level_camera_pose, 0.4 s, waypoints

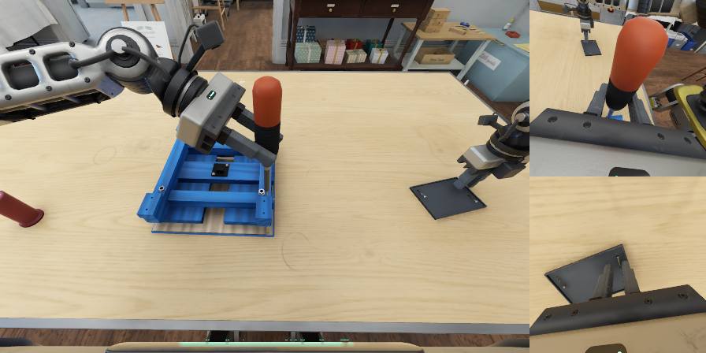R 516 425 311, 10 100 1, 99 -10 11, 18. L 9 219 228, 85 48 -23, -26 -1 -97, 36. Base. Head 0 52. Camera 453, 0 79 61, 100 0 0
R629606328510600501599490511018 L502555307585548477474499403036 B500500500 E500500

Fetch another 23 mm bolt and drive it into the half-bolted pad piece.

R629609328510600501599490511018 L501556305585548477474499403026
